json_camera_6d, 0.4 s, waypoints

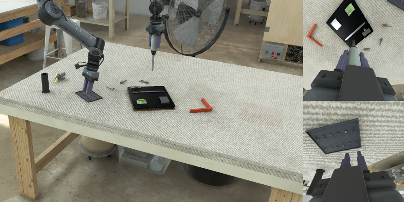R -363 -59 1943, -27 93 26, 64 37 -68, 24. L 16 -315 1943, -5 89 45, -77 -32 55, 35. Base. Camera 1663, 6 -89 -45
{"right": {"position": [-0.363, -0.059, 1.943], "rotation": [0.725, 0.015, 0.688, 0.635, 0.371, -0.677], "gripper": 0.024}, "left": {"position": [0.016, -0.315, 1.943], "rotation": [-0.631, 0.316, -0.708, -0.774, -0.320, 0.547], "gripper": 0.035}, "base": [0.000, 0.000, 0.000]}

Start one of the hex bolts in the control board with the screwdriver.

{"right": {"position": [-0.364, -0.056, 1.948], "rotation": [0.710, 0.018, 0.704, 0.647, 0.376, -0.663], "gripper": 0.024}, "left": {"position": [0.016, -0.316, 1.942], "rotation": [-0.631, 0.313, -0.710, -0.774, -0.322, 0.546], "gripper": 0.000}, "base": [0.000, 0.000, 0.000]}
